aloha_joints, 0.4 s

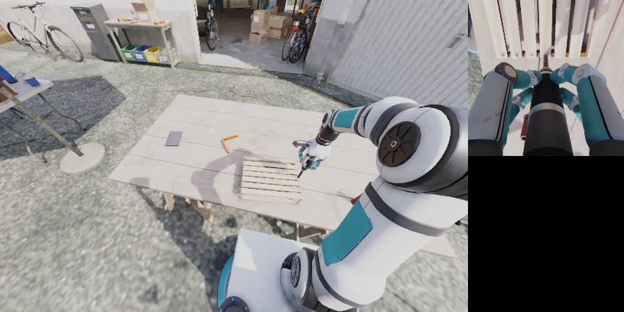R joints 6 14 113 2 53 40, 527 -44 974, 0 3 -100, 68 -73 -2, 29, tips 0 -22 145, 22 -7 145, 14 18 145, -13 17 144, -21 -7 145. Torso joints 637. Base. Head 13 51. Camera 15 204 1578, 61 14 -78, 22 -97 0
[0.111, 0.242, 1.973, 0.037, 0.927, 0.691, 0.18, 0.000, -0.022, 0.145, 0.022, -0.007, 0.145, 0.014, 0.018, 0.145, -0.013, 0.017, 0.144, -0.021, -0.007, 0.145, 0.637, 0.000, 0.000, 0.000, 0.224, 0.893]

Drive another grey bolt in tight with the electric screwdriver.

[0.110, 0.245, 1.979, 0.033, 0.914, 0.695, 0.09, 0.002, 0.003, 0.129, -0.016, 0.010, 0.112, -0.011, -0.015, 0.110, 0.011, -0.012, 0.114, 0.011, 0.005, 0.119, 0.637, 0.000, 0.000, 0.000, 0.224, 0.893]
